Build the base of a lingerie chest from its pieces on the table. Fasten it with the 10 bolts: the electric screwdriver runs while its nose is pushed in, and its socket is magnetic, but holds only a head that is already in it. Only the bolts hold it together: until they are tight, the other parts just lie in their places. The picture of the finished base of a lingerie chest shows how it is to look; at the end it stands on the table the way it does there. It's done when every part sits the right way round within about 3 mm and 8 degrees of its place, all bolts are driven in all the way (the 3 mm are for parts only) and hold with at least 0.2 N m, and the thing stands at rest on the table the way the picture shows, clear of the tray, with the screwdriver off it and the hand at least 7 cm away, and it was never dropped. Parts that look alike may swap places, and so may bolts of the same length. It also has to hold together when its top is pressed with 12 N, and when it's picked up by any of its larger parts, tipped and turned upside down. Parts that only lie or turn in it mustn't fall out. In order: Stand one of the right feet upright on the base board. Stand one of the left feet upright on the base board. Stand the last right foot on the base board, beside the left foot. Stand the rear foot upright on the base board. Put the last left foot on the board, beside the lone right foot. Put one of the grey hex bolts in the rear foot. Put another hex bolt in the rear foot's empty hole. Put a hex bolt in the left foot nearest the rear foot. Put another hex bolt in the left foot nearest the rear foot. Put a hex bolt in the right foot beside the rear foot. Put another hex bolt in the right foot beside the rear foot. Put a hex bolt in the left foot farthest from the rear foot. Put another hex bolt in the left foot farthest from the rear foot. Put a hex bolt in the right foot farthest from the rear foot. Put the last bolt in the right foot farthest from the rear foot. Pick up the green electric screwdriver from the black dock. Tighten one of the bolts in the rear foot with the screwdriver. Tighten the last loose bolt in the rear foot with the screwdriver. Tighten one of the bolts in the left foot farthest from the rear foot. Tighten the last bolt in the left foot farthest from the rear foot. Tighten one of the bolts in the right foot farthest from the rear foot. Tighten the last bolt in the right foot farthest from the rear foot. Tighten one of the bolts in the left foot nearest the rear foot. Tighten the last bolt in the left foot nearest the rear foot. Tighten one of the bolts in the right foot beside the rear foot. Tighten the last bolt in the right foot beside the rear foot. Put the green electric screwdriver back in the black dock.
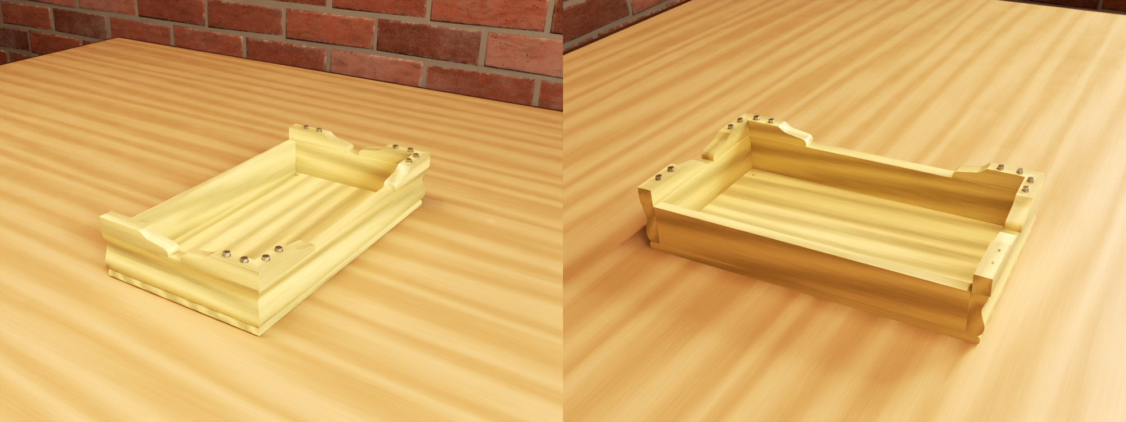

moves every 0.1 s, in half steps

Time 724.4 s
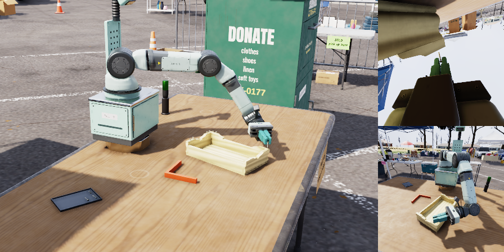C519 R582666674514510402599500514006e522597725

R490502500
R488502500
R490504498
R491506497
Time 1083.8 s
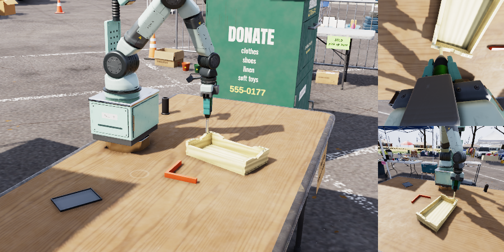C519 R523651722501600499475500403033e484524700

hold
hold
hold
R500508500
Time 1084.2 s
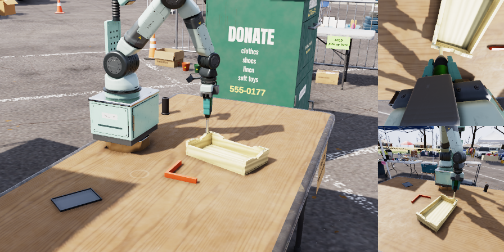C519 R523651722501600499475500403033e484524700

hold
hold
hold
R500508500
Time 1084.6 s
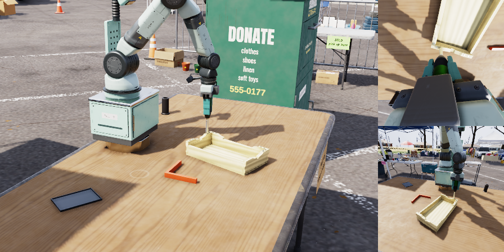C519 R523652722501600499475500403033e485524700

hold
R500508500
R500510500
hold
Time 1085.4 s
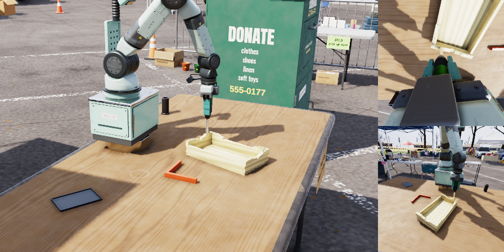C519 R523652722501600500475500403033e485524700

hold
R500512500
R500514500
hold
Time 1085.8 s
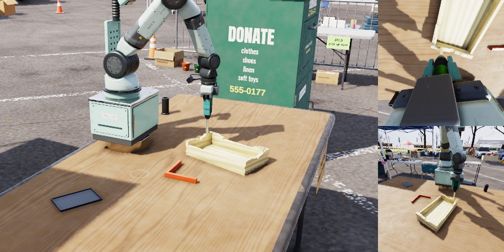C519 R523652722501600499475499403033e485524700

hold
hold
R498514500
hold
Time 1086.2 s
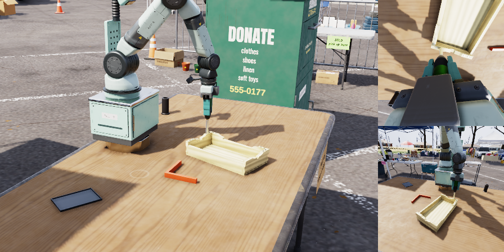C519 R523652722501600499476500403033e485524700

R498514500
hold
hold
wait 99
R498508502498500500500
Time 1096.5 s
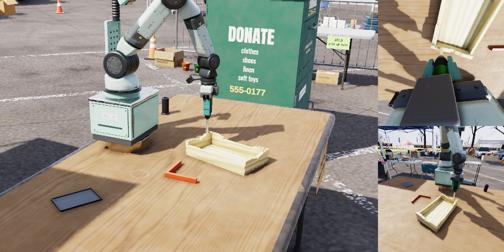C519 R523652722502600499475500403033e485524700

R501502506494500501500
R502500512486500504500
R505500517481500505500
R505504519477500506500
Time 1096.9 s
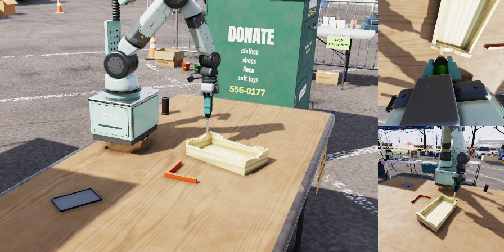C519 R523652724499599489475489404033e487524707

R505506521475500506500
R505508519475500506500
R507510517477500506500
R505510517479500505500
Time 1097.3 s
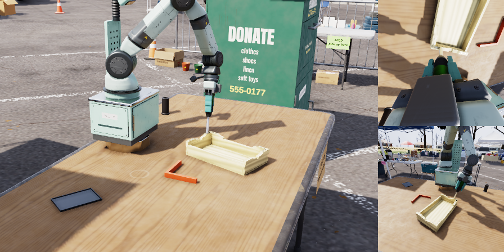C519 R525652729494595470476470408033e492528719

R504508516480500503500
R502506510488500502500
R501502506494500501500
R501500504
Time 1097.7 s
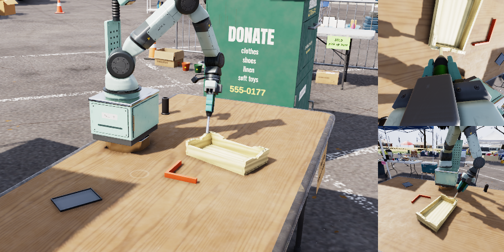C519 R525653731491591460477459412033e495532725

R501496504
R501490506
R498482516502498500500
R489472544504490499500
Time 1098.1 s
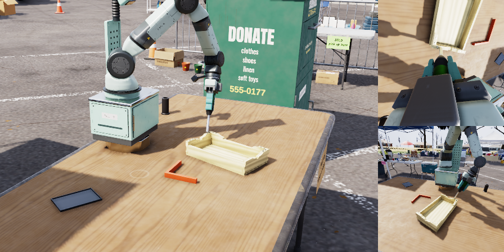C519 R525651733492592461477460411033e494531726

R479464572506482499500
R469468588508480499500
R465478590510480500500e481486521
R465484590510478500500
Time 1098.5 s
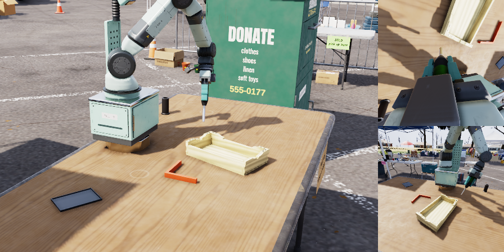C519 R520645748497593464488464407033e489526731

R462484595512478500500
R460486593512478500500
R459488591510480502500
R460488593510480502500
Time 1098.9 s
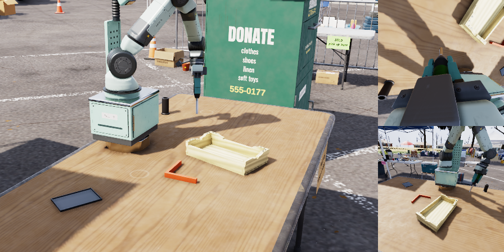C519 R511642771503596473505473404033e486525737

R458488593510478502500
R455490592510478502500
R453490590510480502500e499510531
R451490590510480502500
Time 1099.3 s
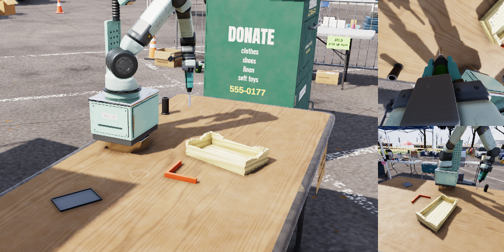C519 R502640791505598481521481404033e484527744

R453488588510480502500
R451488588509478505500
R448490585509478505500
R446494583511480504500
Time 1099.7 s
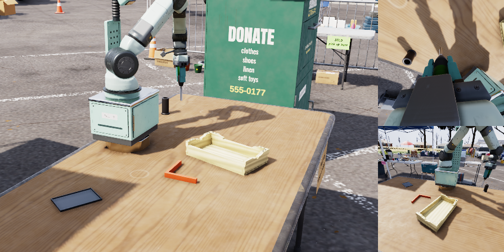C519 R491638810504599488537488408033e483530753

R442496586511480504500
R442496582509480505500
R437496580509480505500e496526543
R439500578509480507500
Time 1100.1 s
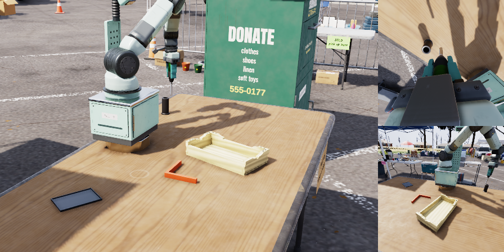C519 R478637828502600496551495414033e482535762

R449518566507482505500
R470554539505490503500
R488582514
R500582500
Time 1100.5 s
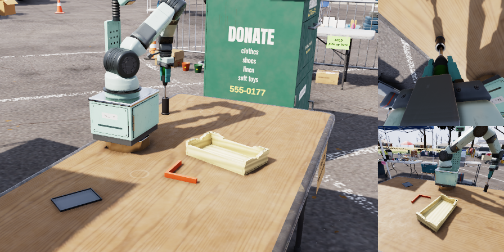C519 R471648838499600499558500418033e482543772

R500564500
R502544502
R500532502
hold
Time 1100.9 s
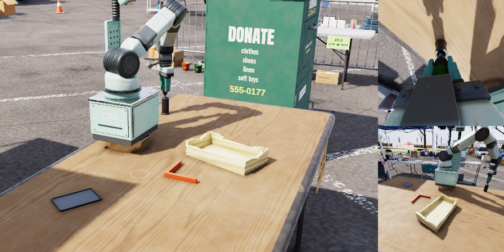C519 R471659838499600500558500418033e483549776

R500502500
hold
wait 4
R500502500
R502508500
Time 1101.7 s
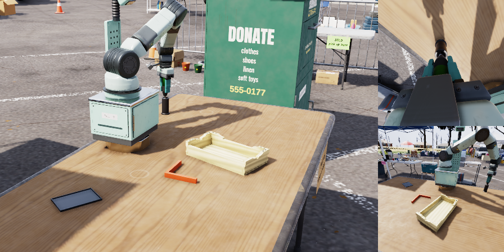C519 R471660838499600500558500418033e483549776

R502510500
R500510500
R500510500
R500510500
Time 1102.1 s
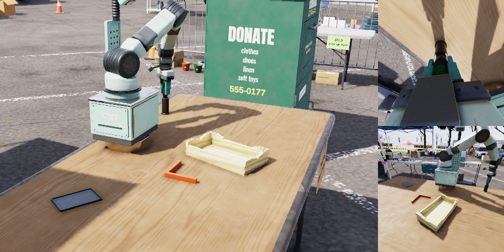C519 R471663838499600500558500418033e483551777

R500510500
R500508500
R500506500
R500504500
